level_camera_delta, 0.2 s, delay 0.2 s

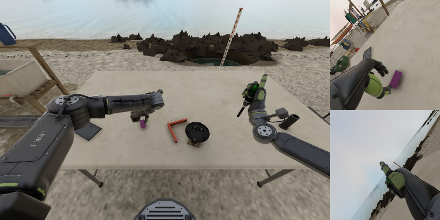R 343 289 448, -54 -20 81, 84 -22 50, 0, tips 68 94 80, 22 47 83, 6 36 71, -12 35 71, -28 43 74. L -140 526 438, -3 100 1, 94 3 -33, 34, tips 15 -21 124, 23 -70 125, 6 -70 125, -10 -40 65, -21 -39 59. Base. Head 0 45. Camera 591, 0 71 71, 100 0 0

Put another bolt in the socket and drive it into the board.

R500500500500500500500t496502500i500499498m500502498r500501497l500500498 L507498495500446502502t500500501i500497500m500497500r500500501l500500501 B500500500
